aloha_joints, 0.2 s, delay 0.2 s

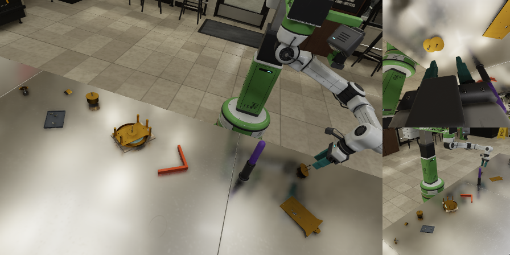R joints -88 74 88 88 -92 -95 -74, 697 261 122, -6 -32 -94, 96 -28 4, 48. Torso joints 379. Base. Camera 1514 -229 846, -73 -8 -68, -26 95 17
[-1.533, 1.286, 1.537, 1.531, -1.613, -1.653, -1.286, 0.51, 0.379, 0.000, 0.000, 0.000]

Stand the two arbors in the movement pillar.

[-1.641, 1.252, 1.581, 1.520, -1.587, -1.651, -1.252, 0.51, 0.380, 0.000, 0.000, 0.000]
